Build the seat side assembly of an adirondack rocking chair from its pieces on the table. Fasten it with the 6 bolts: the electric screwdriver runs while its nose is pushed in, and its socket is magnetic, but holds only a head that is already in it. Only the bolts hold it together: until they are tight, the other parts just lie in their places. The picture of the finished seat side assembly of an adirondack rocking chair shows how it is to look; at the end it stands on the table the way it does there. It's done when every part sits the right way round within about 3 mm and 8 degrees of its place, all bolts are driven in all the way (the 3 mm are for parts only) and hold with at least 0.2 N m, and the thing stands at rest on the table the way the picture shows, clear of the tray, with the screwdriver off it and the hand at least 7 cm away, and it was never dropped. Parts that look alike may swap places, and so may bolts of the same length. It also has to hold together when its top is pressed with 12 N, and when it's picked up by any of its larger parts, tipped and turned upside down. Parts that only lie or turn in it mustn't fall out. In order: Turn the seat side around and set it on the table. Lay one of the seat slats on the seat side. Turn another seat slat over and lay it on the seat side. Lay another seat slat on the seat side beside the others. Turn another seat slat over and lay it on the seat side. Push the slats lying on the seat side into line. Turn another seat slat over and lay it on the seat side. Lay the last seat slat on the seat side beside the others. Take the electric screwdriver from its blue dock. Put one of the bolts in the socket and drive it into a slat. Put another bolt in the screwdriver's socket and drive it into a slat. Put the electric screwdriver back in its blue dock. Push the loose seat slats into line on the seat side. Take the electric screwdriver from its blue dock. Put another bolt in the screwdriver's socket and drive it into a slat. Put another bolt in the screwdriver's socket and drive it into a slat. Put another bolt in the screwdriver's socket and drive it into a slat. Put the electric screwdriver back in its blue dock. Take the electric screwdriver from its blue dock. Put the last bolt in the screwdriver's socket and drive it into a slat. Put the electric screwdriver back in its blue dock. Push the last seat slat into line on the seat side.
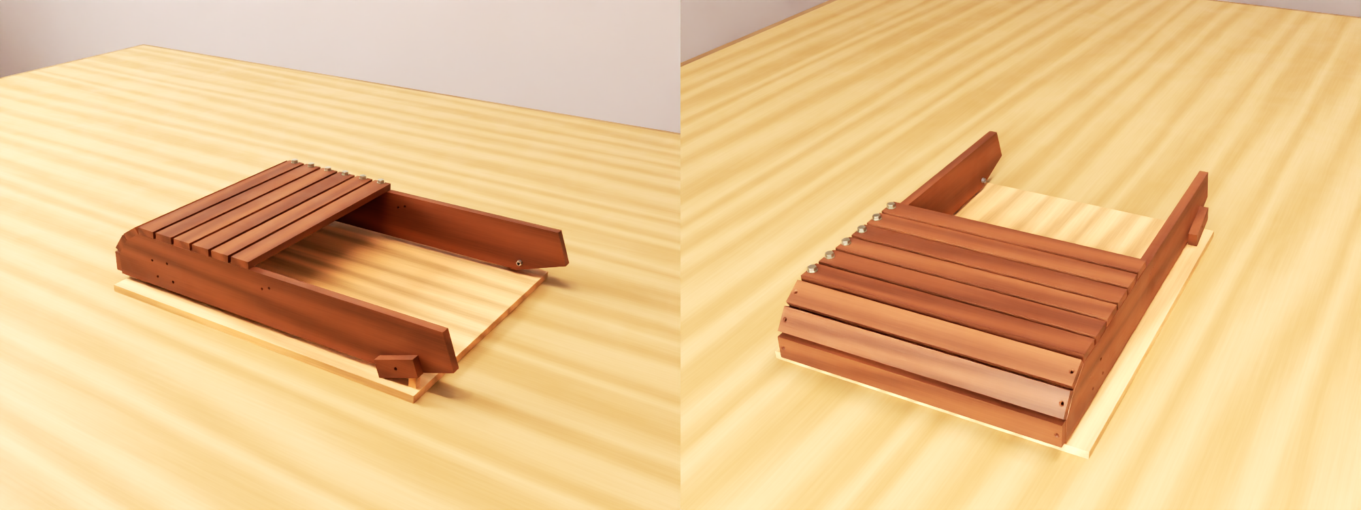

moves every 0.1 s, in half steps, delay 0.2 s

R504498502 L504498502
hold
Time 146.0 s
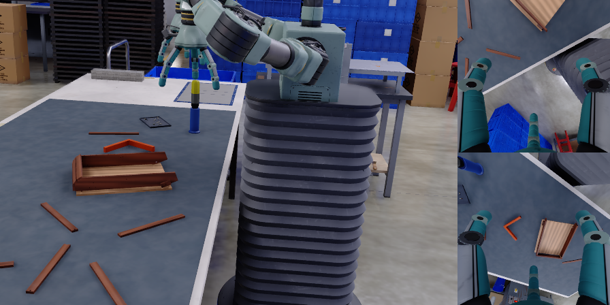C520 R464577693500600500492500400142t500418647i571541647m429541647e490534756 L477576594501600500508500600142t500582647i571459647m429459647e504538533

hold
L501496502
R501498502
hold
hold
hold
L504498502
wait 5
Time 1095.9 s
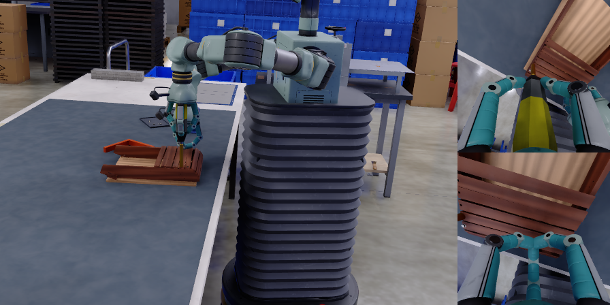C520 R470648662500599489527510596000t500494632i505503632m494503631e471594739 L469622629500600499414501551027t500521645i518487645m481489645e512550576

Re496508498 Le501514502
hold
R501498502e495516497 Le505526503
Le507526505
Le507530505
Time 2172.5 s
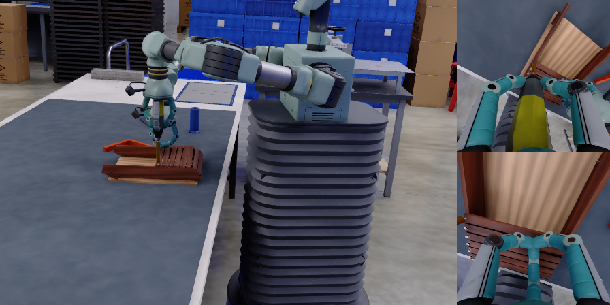C520 R449649663500599490525510596000t500494632i505502632m494504632e474575734 L450619630500600502413499549027t500520645i519488645m482489644e499559577

Lt502480489
Lt502480489
Lt502480489
Lt502480490
Lt502480489m528510483
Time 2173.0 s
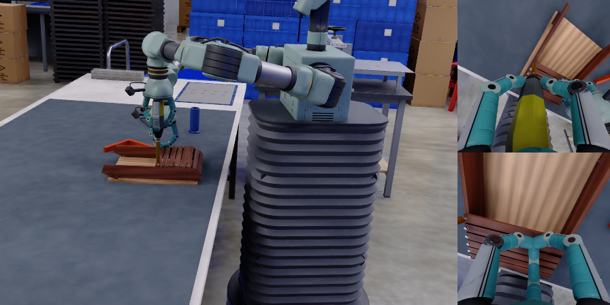C520 R449649663500599490525510596000t500494632i505502632m494504632e474575734 L450619630500600502413499549027t500520644i519488645m482489644e499559577

Lt502480489
Lt502480489
Lt502480489
Lt502480489
Lt502480489
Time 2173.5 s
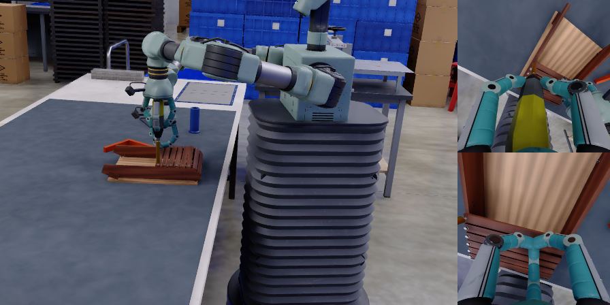C520 R449649663500599490525510596000t500494632i505502632m494504632e474575734 L450619630500600502413499549027t500520644i519488645m482489644e499559577

Lt502480489
Lt502480489
Lt502480489
Lt502480489
Lt502480489
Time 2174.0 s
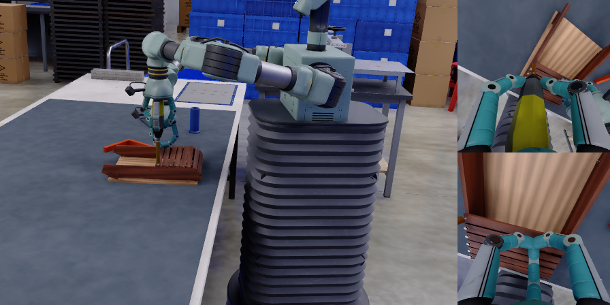C520 R449649663500599490525510596000t500494632i505502632m494504632e474575734 L450619630500600502413499549027t500520644i519488645m482489644e499559577

Lt502480489
Lt502480489
Lt502480489
Lt502480489
Lt502480489
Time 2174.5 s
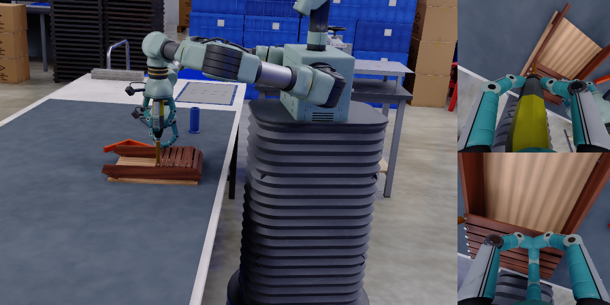C520 R449649663500599490525510596000t500494632i505502632m494504632e474575734 L450619630500600502413499549027t500520644i519488645m482489644e499559577

Lt502480489
Lt502480489
Lt502480489
Lt502480489
Lt502480489
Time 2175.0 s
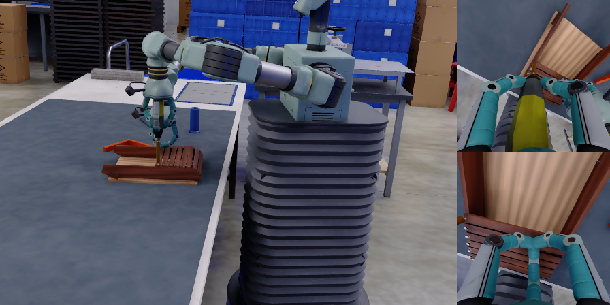C520 R449649663500599490525510596000t500494632i505502632m494504632e474575734 L450619630500600502413499549027t500520644i519488645m482489644e499559577

Lt502480489
Lt502480489
Lt502480489
Lt502480489
Lt502480489
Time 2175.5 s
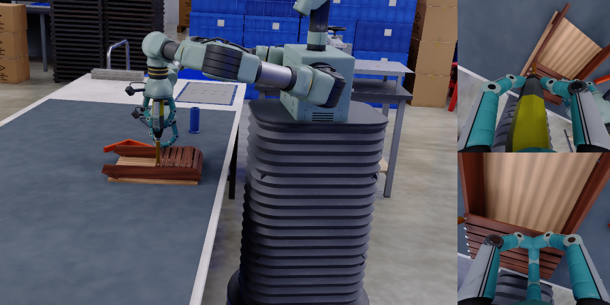C520 R449649663500599490525510596000t500494632i505502632m494504632e474575734 L450619630500600502413499549027t500520644i519488645m482489644e499559577

Lt502480489
Lt502480489
Lt502480489
Lt502480489
Lt502480489
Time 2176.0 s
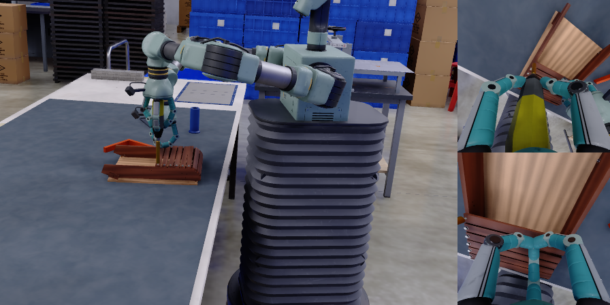C520 R449649663500599490525510596000t500494632i505502632m494504632e474575734 L450619630500600502413499549027t500520644i519488645m482489644e499559577

Lt502480489
Lt502480489i465520471
Lt502480489
Lt502480489
Lt502480489
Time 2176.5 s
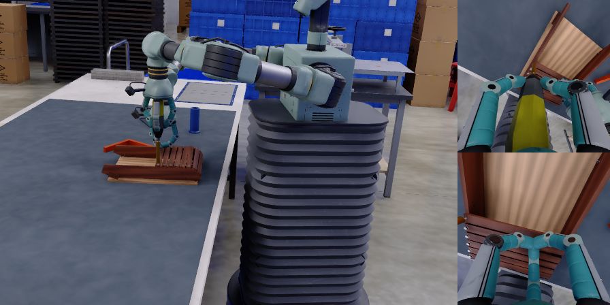C520 R449649663500599490525510596000t500494632i505502632m494504632e474575734 L450619630500600502413499549027t500520644i519488645m482489644e499559577

Lt502480490i465520472
Lt502480490
Lt502480489
Lt502480490
Lt502480490
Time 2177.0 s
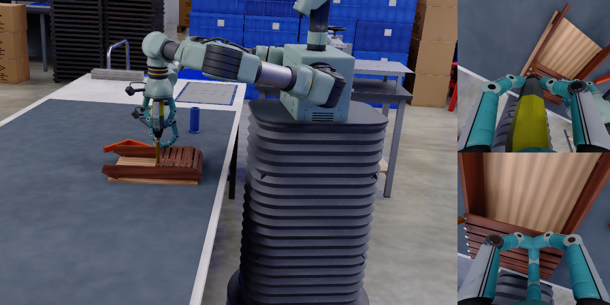C520 R449649663500599490525510596000t500494632i505502632m494504632e474575734 L450619630500600502413499549027t500520644i519488645m482489644e499559577

Lt502480489
Lt502480489
Lt502480489m527511483
Lt502480489
Lt502480489i464520471
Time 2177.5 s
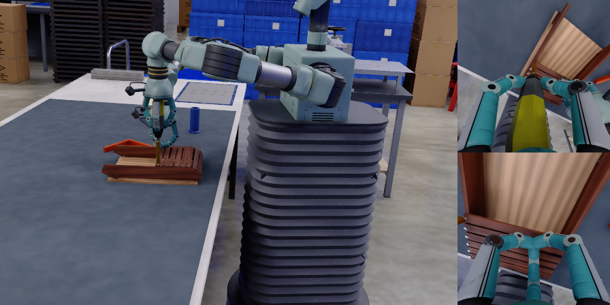C520 R449649663500599490525510596000t500494632i505502632m494504632e474575734 L450619630500600502413499549027t500520644i519488645m482489644e499559577

Lt502480490
Lt502480490
Lt502480490
Lt502480489i465521471m528510483
Lt502480489
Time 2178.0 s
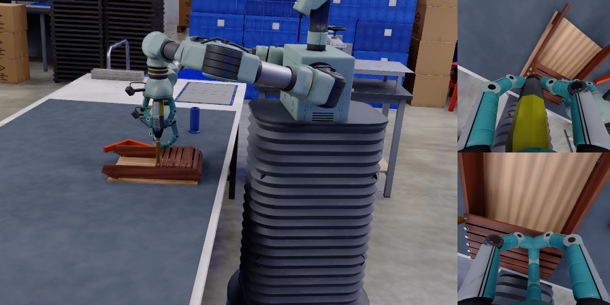C520 R449649663500599490525510596000t500494632i505502632m494504632e474575734 L450619630500600502413499549027t500520645i519488645m482489644e499559577

Lt502480490
Lt502480489
Lt502480489
Lt502480490i465520472
Lt502480489i465520471
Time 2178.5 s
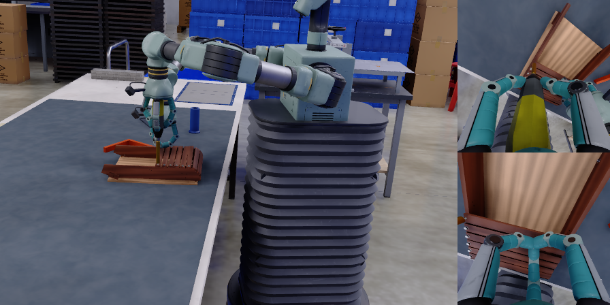C520 R449649663500599490525510596000t500494632i505502632m494504632e474575734 L450619630500600502413499549027t500520644i519488645m482489644e499559577

Lt502480489
L503494503t502480489
Lt502480489
L503492503t502480489
L503490500t502480489
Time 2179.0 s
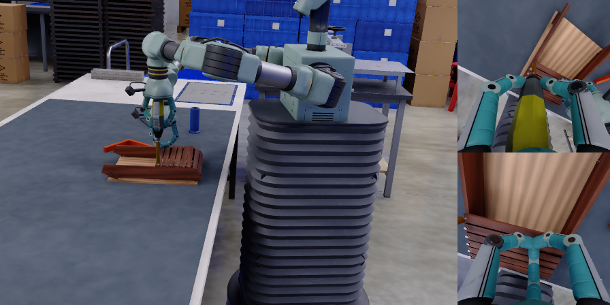C520 R449649663500599490525510596000t500494632i505502632m494504632e474575734 L450619630500600502413499549027t500520644i519488645m482489644e499559578

L503488500t502480489
L503490503497500500500t502480489
Lt502480489
L502494506494500499500t502480489
L502494506494500499500t502480489
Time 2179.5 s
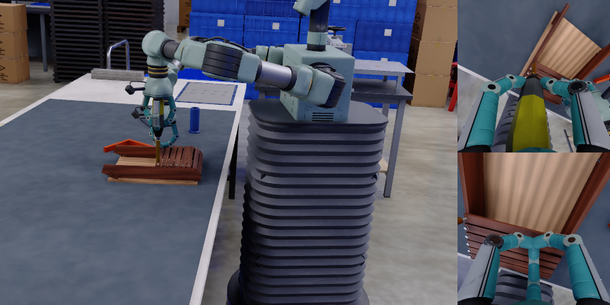C520 R449649663500599490525510596000t500494632i505502632m494504632e474575734 L450618630500600501413499549027t500520644i519488645m482489644e499558578

L501494507494500499500t502480489
L502494509494500499500t502480489i465521471
L502496509494500499500t502480489
L501496507494500499500t502480489
L501496507494500499500t502480489
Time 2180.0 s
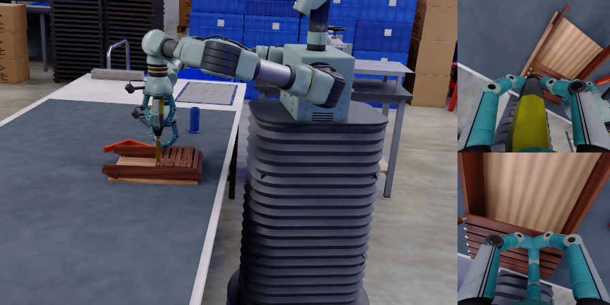C520 R449649663500599490525510596000t500494632i505502632m494504632e474575734 L450618631501600498413502549027t500520644i519488645m482489644e498557581

L501494507494500499500t502480489
Lt502480489
L504496505496500501500t502480489
L503496503t502480489
L503496500t502480489
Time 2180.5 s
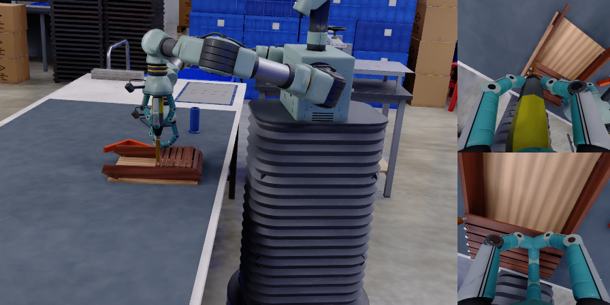C520 R449649663500599490525510596000t500494632i505502632m494504632e474575734 L450618632501600495413503549027t500520644i519488645m482489644e497556583

Lt502480489
L503496500t502480489
Lt502480489i465520472
L504498502t502480489
Lt502480489
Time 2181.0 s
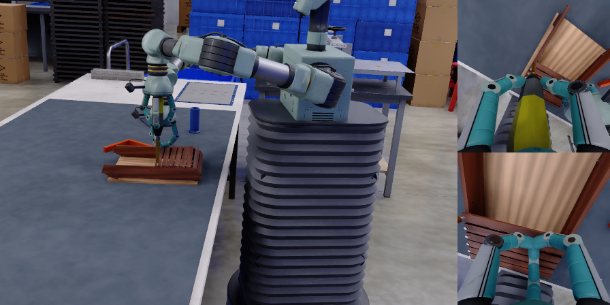C520 R449649663500599490525510596000t500494632i505502632m494504632e474575734 L450618632501600494413503549027t500520644i519488645m482489644e497556583

L504498502t502480489
L503498500t502480489
L504498502t502480489
Lt502480489
Lt502480489
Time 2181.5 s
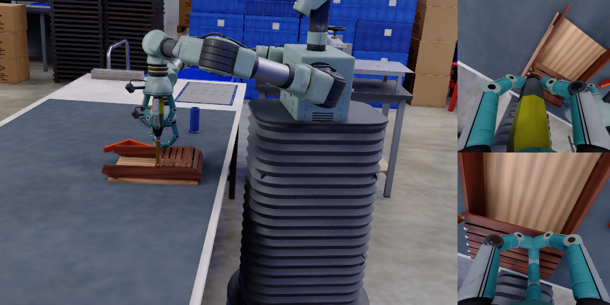C520 R449649663500599490525510596000t500494632i505502632m494504632e474575734 L450619632501600494413504549027t500520644i519488645m482489644e497556583

Lt502480489
L503496500t502480489
Lt502480489
Lt502480489
Lt502480489
Lt502480489
Lt502480489
Lt502480489
Lt502480489
Lt502480489
Lt502480489
Lt502480489
Lt502480489
Lt502480489
Lt502480489
Lt502480489
Lt502480489
Lt502480489
Lt502480489
Lt502480489
Lt502480489
Lt502480489
Lt502480489
Lt502480489
Lt502480489
Lt502480489
Lt502480489
Lt502480489
Lt502480489
Lt502480489
Lt502480489
Lt502480489
Lt502480489
Lt502480489
Lt502480489
Lt502480490i466521473
Lt502480490
Lt502480489
Lt502480489
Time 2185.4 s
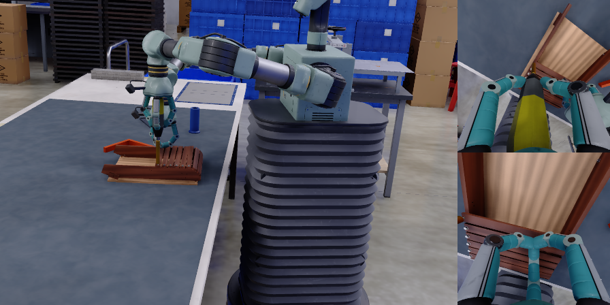C520 R449649663500599490525510596000t500494632i505502632m494504632e474575734 L450619632501600494413504549027t500520645i519488645m482489644e497556583

Lt502480489
Lt502480489
Lt502480489
Lt502480489
Lt502480489
Lt502480489
Lt502480489
Lt502480489
Lt502480489
Lt502480489
Lt502480489
Lt502480489
Lt502480489
Lt502480489
Lt502480489
Lt502480489
Lt502480489
Lt502480489
Lt502480489
Lt502480489
Lt502480489
Lt502480489
Lt502480489i465520473
Lt502480489
Lt502480489
Lt502480489
Lt502480489
Lt502480489
Lt502480489
Lt502480489
Lt502480489
Lt502480489
Lt502480489
Lt502480489
Lt502480489
Lt502480489
Lt502480489
Lt502480489
Lt502480489
Lt502480489
Lt502480489i466520473
Lt502480489
Lt502480489
Lt502480489
Lt502479489i465520472
Lt502479489
Lt502480489i466520473
Lt502480489
Lt502480489
Lt502480489
Lt502480489
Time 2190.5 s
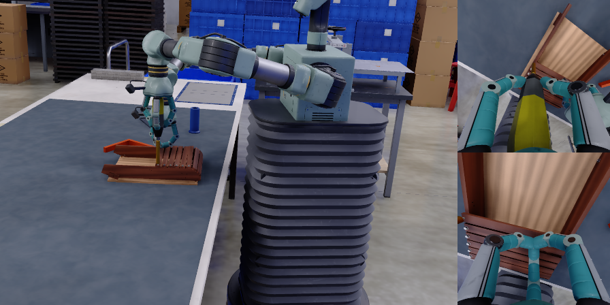C520 R449649663500599490525510596000t500494632i505502632m494504632e474575734 L450619632501600494413504549027t500520645i519488645m482489644e497556583

Lt502479489i465520473
Lt502479489
Lt502479489
Lt502480489i466520474
Lt502480489
Lt502480489
Lt502480489i466520473
Lt502480489
Lt502480489
Lt502479489
Lt502479489
Lt502479489
Lt502480489
Lt502480489
Lt502480489
Lt502480489
Lt502479489
Lt502479489
Lt502479489
Lt502480489
Lt502480489
Lt502480489
Lt502480489
Lt502479489
Lt502479489
Lt502479489
Lt502479489
Lt502480489i466520474
Lt502480489
Lt502480489
Lt502480489i466520473
Lt502479489
Lt502479489
Lt502479489
Lt502480489i466520474
Lt502480489
Lt502480489
Lt502479489i466520473
Lt502479489
Lt502479489
Lt502480489i466520474
Lt502480489
Lt502480489
Lt502479489i466520473
Lt502479489
Lt502479489
Lt502480489i466520474
Lt502480489
Lt502480489
Lt502479489i466520473
Lt502479489
Lt502479489
Lt502479489i466520474
Lt502480489
Lt502480489
Lt502480489
Lt502479489
Lt502479489i466520473
Lt502479489
Lt502479489i466520474
Lt502480489
Lt502480489
Lt502480489
Lt502479489
Lt502479489i466520473
Lt502479489
Lt502479489i466520474
Lt502480489
Lt502480489
Lt502480489
Lt502479489
Lt502479489
Lt502479489
Lt502479489
Lt502480489
Lt502480489
Lt502480489
Lt502479489
Lt502479489
Lt502479489
Lt502479489
Lt502480489
Lt502480489
Lt502480489
Lt502479489
Lt502479489
Lt502479489
Lt502479489
Lt502479489
Lt502480489
Lt502480489
Lt502480489
Lt502479489
Lt502479489
Lt502479489
Lt502479489
Lt502479489
Lt502480489
Lt502480489
Lt502480489
L501494502t502479489
L501492502t502479489
L503490500t502479489
L503490500t502479489
L503490497503500500500t502479489
Lt502480489
L502492496504500499500t502480489
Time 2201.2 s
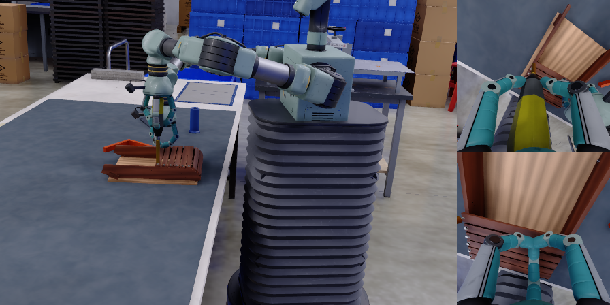C520 R449649663500599490525510596000t500494632i505502632m494504632e474575734 L450618632501600494413504549027t500520645i519488645m482489644e497556583

L503494497504500499500t502480489
Lt502479489
L504496499503500500500t502479489
L504496502t502479489
L504496502t502479489
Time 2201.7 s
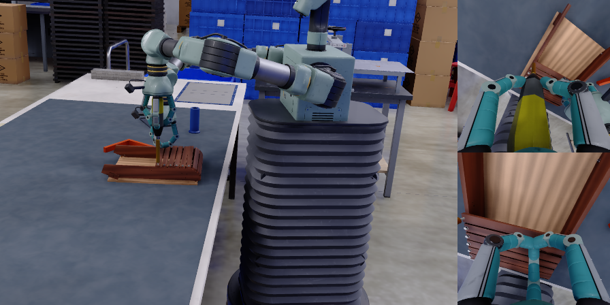C520 R449649663500599490525510596000t500494632i505502632m494504632e474575734 L450618631501600497413503549027t500520645i519488645m482489644e498557581

L504496502501500502500t502479489
L504496502t502479489
Lt502480489i467520475
L504496502t502480489
L504498502t502480489i466520474
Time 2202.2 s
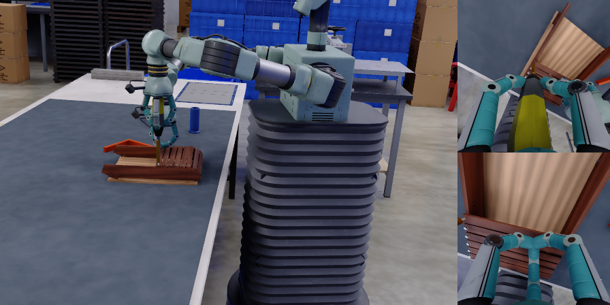C520 R449649663500599490525510596000t500494632i505502632m494504632e474575734 L450618631501600498413502549027t500520645i519488645m482489644e498557581

Lt502479489
L503500500t502479489
Lt502479489
L501498502t502479489
Lt502479489i466520475
Lt502479489
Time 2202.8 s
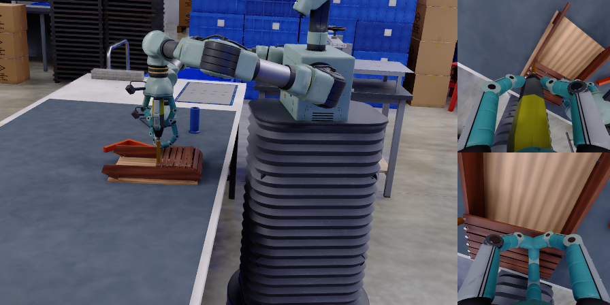C520 R449649663500599490525510596000t500494632i505502632m494504632e474575734 L450619631501600498413502549027t500520645i519488645m482489644e498557580

Lt502480489i467520475
Lt502480489
Lt502480489
Lt502479489i466520474
Lt502479489
Lt502479489
Lt502479489i467519475
Lt502479489
Lt502479489
Lt502479489i466520475
Lt502480489
Lt502480489
Lt502480489i467519475
Lt502479489i466520475
Lt502479489i466520474
Lt502479489
Lt502479489i467519475
Lt502479489
Lt502479489
Lt502480489i466520475
Lt502480489
Lt502479489
Lt502479489
Lt502479489
Lt502479489i467519475
Lt502479489
Lt502480489
Lt502480489
Lt502479489i466520475
Lt502479489i466520474
Lt502479489
Lt502479489i467519476
Lt502479489
Lt502479489i467519475
Lt502480489
Lt502480489
Lt502479489i466520475
Lt502479489i466520474
Lt502479488
Lt502479488i467519475
Lt502479489
Lt502479489i466520475
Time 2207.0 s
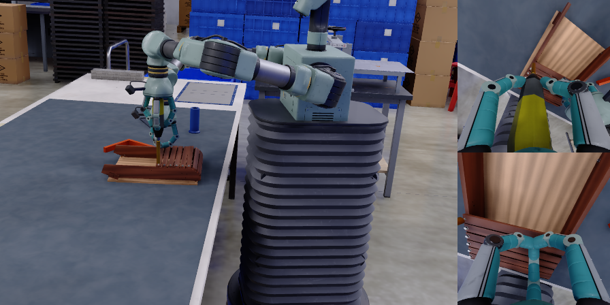C520 R449649663500599490525510596000t500494632i505502632m494504632e474575734 L450619631501600498413502549027t500520645i519488645m482489644e498557581

Lt502479488i466520474m528510482
Lt502479488
Lt502479489i466520475
Lt502479488
Lt502479488
Lt502479489
Lt502479489
Lt502479489
Lt502479489
Lt502479489
Lt502479489
Lt502479489
Lt502479489
Lt502479489
Lt502479489i466519475
Lt502479489
Lt502480489
Lt502480489i466520474
Lt502479489m528511482
Lt502479489
Lt502479489
Lt502479489
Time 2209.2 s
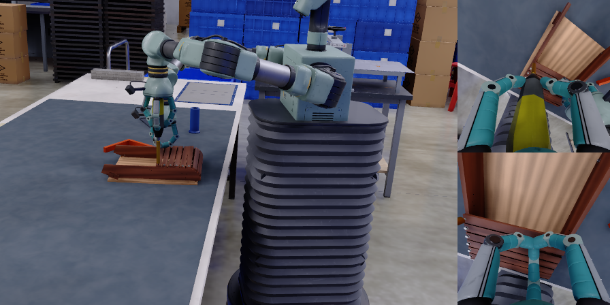C520 R449649663500599490525510596000t500494632i505502632m494504632e474575734 L450619631501600498413502549026t500520644i519488645m482489644e498557581

Lt502479489
Lt502479489
Lt502479489
Lt502479489
Lt502479489
Lt502479489
Lt502479489
Lt502480489
Lt502480489
Lt502479489
Lt502479489
Lt502479489
Lt502480489
Lt502480489
Lt502479489i466519474
Lt502479489
Lt502480489
Lt502480489
Lt502480489
Lt502480489
Lt502480489
Lt502480489
Lt502480489
Lt502480489
Lt502480489
Lt502480489
Lt502480489
Lt502480489
Lt502480489
Lt502480489
Lt502480489
Lt502480489
Lt502480489
Lt502480489
Lt502480489
Lt502480489
Lt502480489
Lt502480489
Lt502480489
Lt502480489
Lt502480489
Lt502480489
Lt502480489
Lt502480489
Lt502480489
Lt502480489
Lt502480489
Lt502480489
Lt502480489
Lt502480489
Lt502480489
Lt502480489
Lt502480489
Lt502480489
Lt502480489
L504494502t502480489
L504492502t502480489
L504490502t502480489
L501488502t502480489i465520473
Lt502480489
L500492503t502480489i465520474
Lt502480489
Lt502480489
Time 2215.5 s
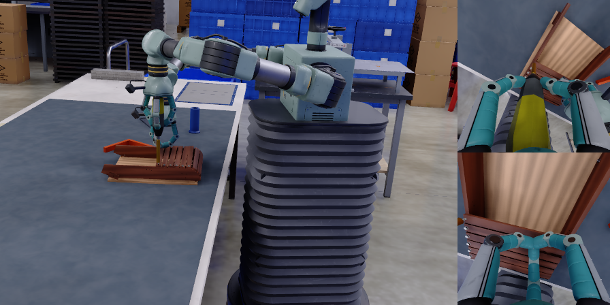C520 R449649663500599490525510596000t500494632i505502632m494504632e474575734 L450618631501600498413502549026t500520644i519488645m482489644e498557581

L501496502t502480489
Lt502480489
L503498500t502480489
Lt502480489
L503500500t502480489
Lt502480489
L501500502t502480489
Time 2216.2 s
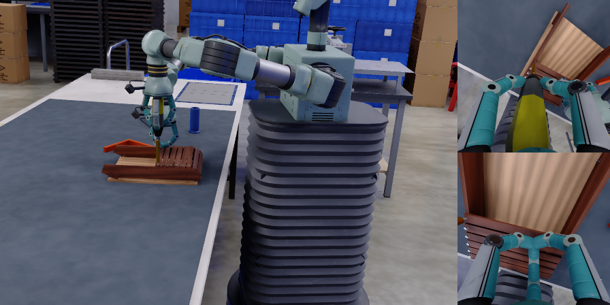C520 R449649663500599490525510596000t500494632i505502632m494504632e474575734 L450619631501600498413502549026t500520644i519488645m482489644e498557581

Lt502480489
L504498502t502480489
Lt502480489
Lt502480489
Lt502480489i466519474
Lt502480489
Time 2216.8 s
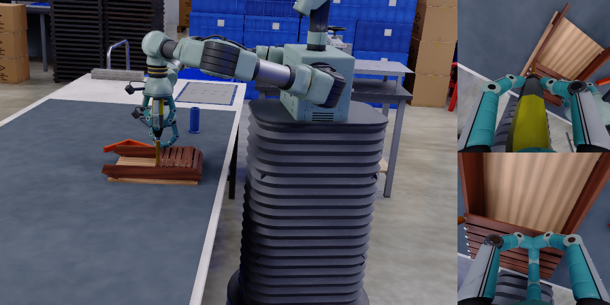C520 R449649663500599490525510596000t500494632i505502632m494504632e474575734 L450619631501600498413502549026t500520644i519488645m482489644e498557581

Lt502480489
Lt502480489
Lt502480489
Lt502480489
Lt502480489
Lt502480489
Lt502480489
Lt502480489
Lt502480489
Lt502480489
Lt502480489
Lt502480489
Lt502480489
Lt502480489
Lt502480489
Lt502480489
Lt502480489
Lt502480489
Lt502480489
Lt502480489
Lt502480489
Lt502480489
Lt502480489
Lt502480489
Lt502480489
Lt502480489
Lt502480489
Lt502480489
Lt502480489
Lt502480489
Lt502480489
Lt502480489
Lt502480489
Lt502480489
Lt502480489i465520473
Lt502480489
Lt502480490i466520474
Lt502480489
Lt502480489
Lt502480490
Lt502480490
Lt502480490
Lt502480489
Lt502480489
Lt502480489
Lt502480489i465519473
Lt502480489
Lt502480489
Lt502480490i466520474
Lt502480490
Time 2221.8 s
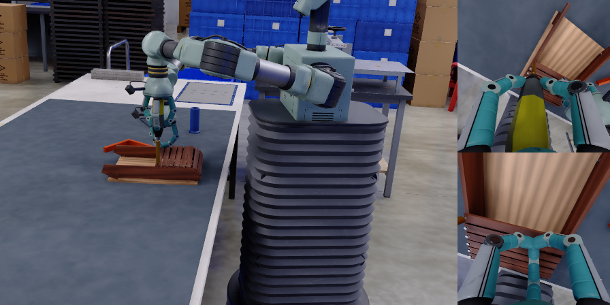C520 R449649663500599490525510596000t500494632i505502632m494504632e474575734 L450619631501600498413502549026t500520644i519488645m482489644e498558581

Lt502480490
Lt502480489
Lt502480489
Lt502480489
Lt502480489i465519473
Lt502480489
Lt502480489
Lt502480490i466520474
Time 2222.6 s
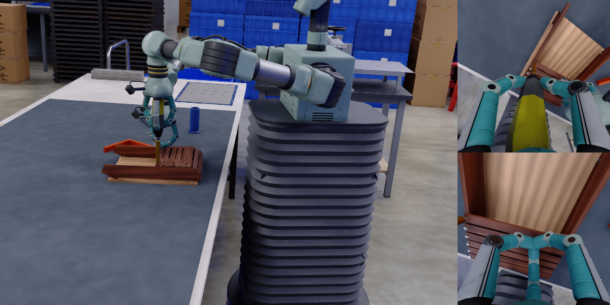C520 R449649663500599490525510596000t500494632i505502632m494504632e474575734 L450619631501600498413502549026t500520644i519488645m482489644e498558581

Lt502480490
Lt502480490
Lt502480489
Lt502480489
Lt502480489
Lt502480489i465519473
Lt502480489
Lt502480489
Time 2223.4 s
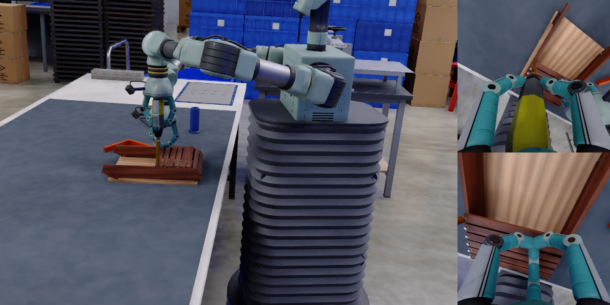C520 R449649663500599490525510596000t500494632i505502632m494504632e474575734 L450619631501600498413502549026t500520644i519488645m483489644e498558581

Lt502480490
Lt502480490i466520474
Lt502480490
Lt502480490
Lt502480489
Lt502480489
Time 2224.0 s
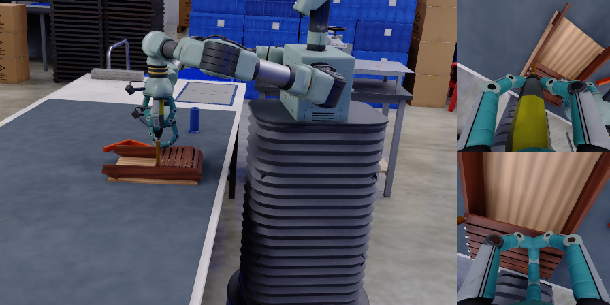C520 R449649663500599490525510596000t500494632i505502632m494504632e474575734 L450619631500600498413502549026t500520644i519488645m483489644e498557581

Lt502480489
Lt502480489i465519473
Lt502480489
Lt502480489
Lt502480490
Lt502480490
Lt502480490
Lt502480490
Lt502480490
Lt502480490
Lt502480490i466520474
Lt502480490
Lt502480489
Lt502480489
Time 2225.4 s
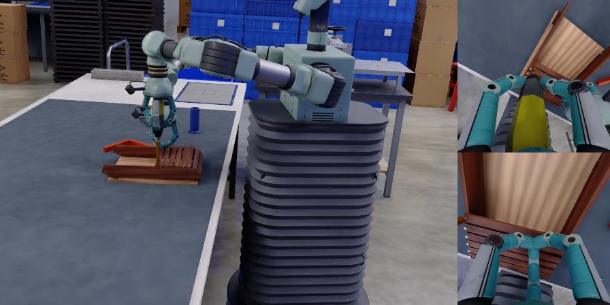C520 R449649663500599490525510596000t500494632i505502632m494504632e474575734 L450619631500600498413502549026t500520644i519488645m482489644e498558581

Lt502480490
Lt502480489i465519473
Lt502480489
Lt502480489
Lt502480489
Lt502480490
Lt502480490
Lt502480490
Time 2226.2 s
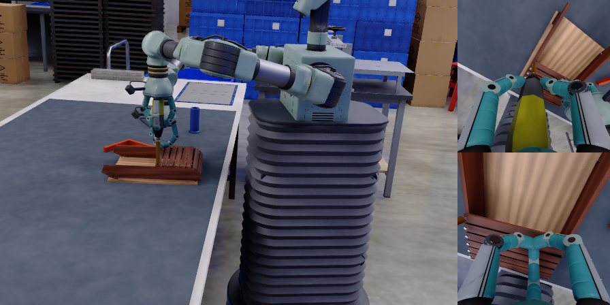C520 R449649663500599490525510596000t500494632i505502632m494504632e474575734 L450619631500600498413502549026t500520644i519488645m482489644e498558581

Lt502480490
Lt502480490
Lt502480490i466520474
Lt502480490
Lt502480489
Lt502480489
Lt502480490
Lt502480489i465519473
Lt502480489
Lt502480489
Lt502480489
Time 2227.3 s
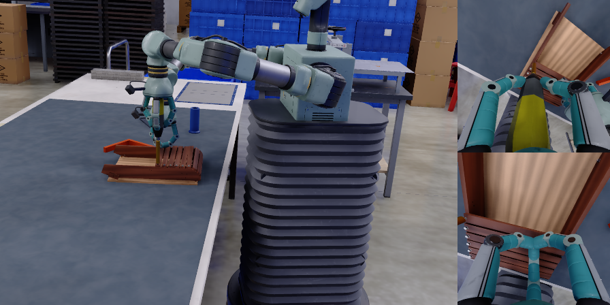C520 R449649663500599490525510596000t500494632i505502632m494504632e474575734 L450619631501600498413502549026t500520644i519488645m482489644e498558581

Lt502480490
Lt502480490
Lt502480490
Lt502480490
Lt502480490
Lt502480490i466520474
Lt502480490
Lt502480489
Lt502480489
Lt502480490
Lt502480489i465519473
Lt502480489
R503494500 L503494500t502480489
